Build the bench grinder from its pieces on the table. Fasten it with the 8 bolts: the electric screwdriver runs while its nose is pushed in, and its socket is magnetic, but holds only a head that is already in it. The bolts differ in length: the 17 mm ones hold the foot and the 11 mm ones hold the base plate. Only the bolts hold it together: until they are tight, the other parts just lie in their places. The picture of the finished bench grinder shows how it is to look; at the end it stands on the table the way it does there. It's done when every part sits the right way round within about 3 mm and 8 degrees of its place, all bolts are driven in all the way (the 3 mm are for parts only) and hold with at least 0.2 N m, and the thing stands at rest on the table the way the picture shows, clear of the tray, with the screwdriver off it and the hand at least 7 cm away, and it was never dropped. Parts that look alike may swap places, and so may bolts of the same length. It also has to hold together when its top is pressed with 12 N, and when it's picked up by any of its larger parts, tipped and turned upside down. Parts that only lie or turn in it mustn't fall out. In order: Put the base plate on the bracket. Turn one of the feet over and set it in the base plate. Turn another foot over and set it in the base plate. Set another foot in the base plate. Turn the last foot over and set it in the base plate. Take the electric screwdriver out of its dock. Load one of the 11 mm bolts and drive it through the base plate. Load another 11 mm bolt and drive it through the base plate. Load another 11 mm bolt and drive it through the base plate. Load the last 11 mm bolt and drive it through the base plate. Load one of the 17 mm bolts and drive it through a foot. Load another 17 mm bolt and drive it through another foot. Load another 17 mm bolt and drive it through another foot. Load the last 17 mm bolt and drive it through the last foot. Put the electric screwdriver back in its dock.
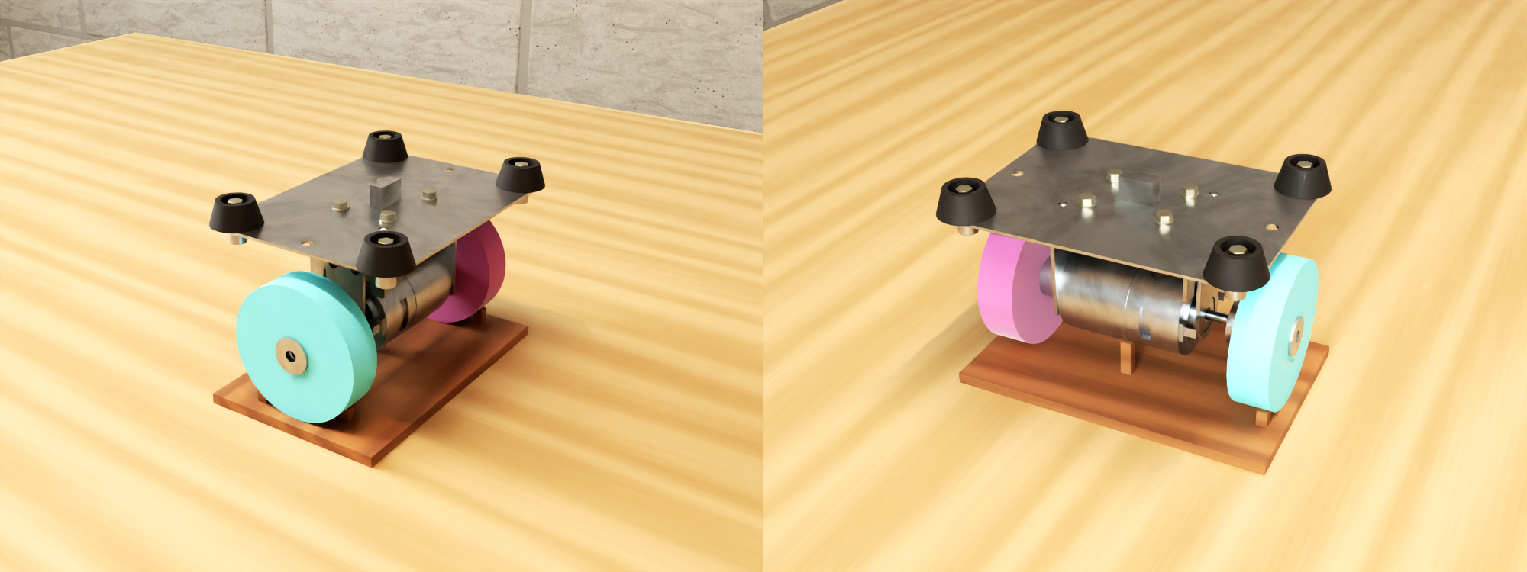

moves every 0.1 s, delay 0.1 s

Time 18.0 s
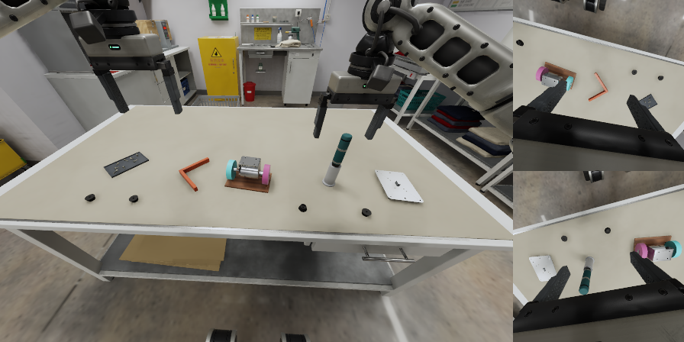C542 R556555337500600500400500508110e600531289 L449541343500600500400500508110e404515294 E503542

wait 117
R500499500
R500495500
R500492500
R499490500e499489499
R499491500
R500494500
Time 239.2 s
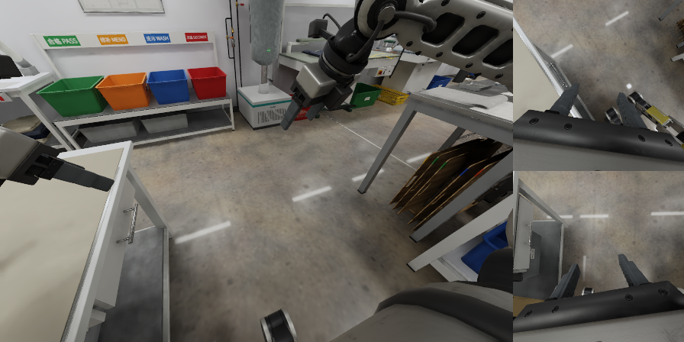C542 R529547343474588539583500555070e609519299 L435554305520588542590500457069e381506224 E479542

R497501502499499500500 L498501501500499500500 B501500508
R492501502499498500500 L495500496500498500500e499500492 B502500518
R486500502500497500500 L490499491500496499500 B500500529
R482500502500496500500 L488499489500496499500 B499500538
R481499502500495500500 L488500488500496500500 B499500547
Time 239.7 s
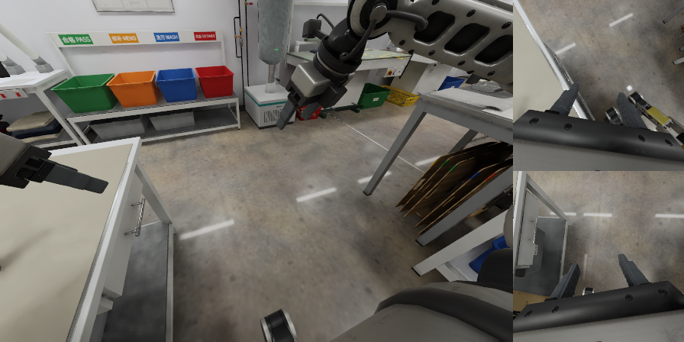C542 R526548343473588538582500557070e607518300 L433554303519588543592500460069e380506220 E479542

R482500502500496500500 L488501489500496501500 B500500555
R483500501501496500500 L489501489500496500500 B500500562
R484500501501496500500 L490500490500496500500 B500500568
R486500500500497500500e491493505 L492499491500496500500 B500500574
R488500500500497500500 L493500491 B500500578
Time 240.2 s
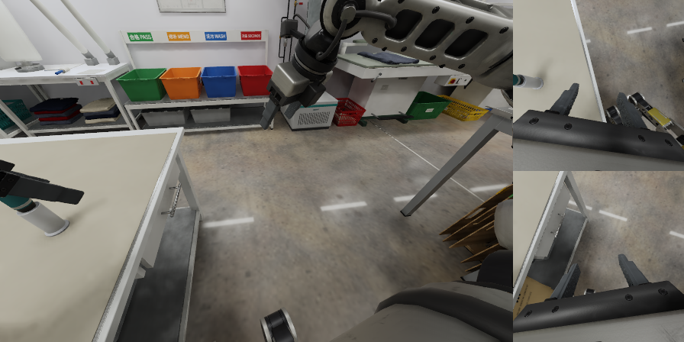C542 R517548344470588536577500564070e600516305 L427554297516588545594500467069e378512213 E479542

R490499500 L494501493499498500500 B500500580
R492500500500499501500 L496500495 B500500581
R495500500500499501500 L498500497500499501500 B500500582
B500500581
L500500500 B500500578
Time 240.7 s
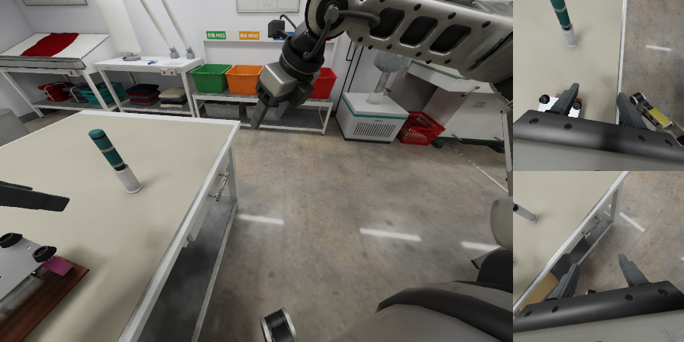C542 R512548344468588535575501566070e597514307 L424554294514588545595500470069e377515209 E479542

R504500500500501500500 L502500502 B500500573
R507500500 L504500504500501500500 B500500568
R509500500500502500500 L505500506500502500500 B500500562
R510500499500503500500 L506500507500503500500 B500500556
R513500499500503500500 L508500508500503500500 B500500548
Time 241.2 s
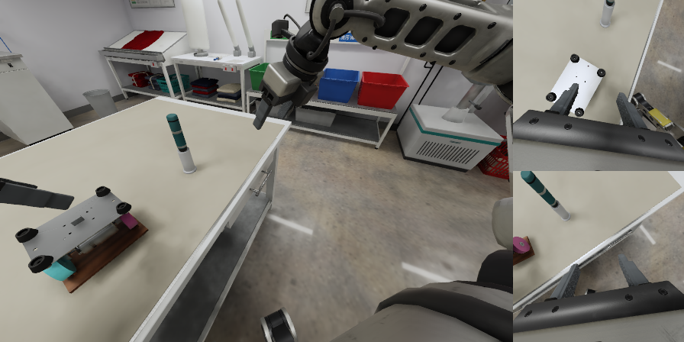C542 R514548344469588535576501565070e599515306 L425554296514588545595500469069e378513211 E479542

R515500500500503500500 L509499510500503500500 B500500538
R517500499500504500500 L510499511500504500500 B500500528
R519500498500504500500 L512500512500504500500 B500500519
R519500498500504500500 L512500512500504500500e505488515 B500500509
R519500498500504500500 L512500511500504500500
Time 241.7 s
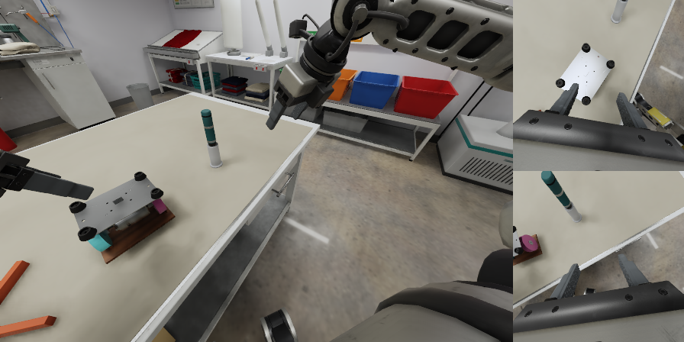C542 R522548343471588537580500560070e605517302 L430554301517588544593500463069e379509218 E479542

R516500498500504500500 L510500510500504500500
R510500499 L507500507500503500500
R505500499 L503500503
hold
R501500500500501500500 L501500500
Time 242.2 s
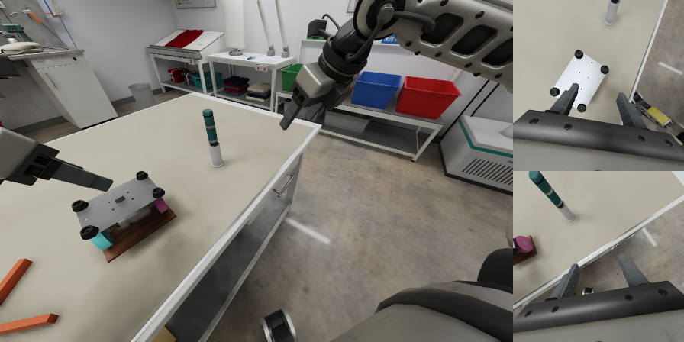C542 R529548342473588539583501556070e609519298 L435554305520588542591500458069e381505223 E479542

hold
hold
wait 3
E510500
E535500
E568500
